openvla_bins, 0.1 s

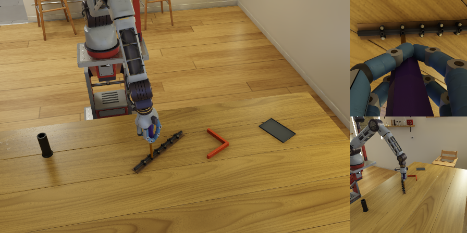R -100 82 1422, 10 71 69, 64 -58 51, 0, tips 22 0 143, 18 8 146, -18 4 143, -18 -5 145. Base. Camera 1125, 1 -76 -64

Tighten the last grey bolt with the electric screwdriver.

125 132 125 137 133 122 0 128 128 128 128 128 128 128 128 128 128 128 128 128 128 128
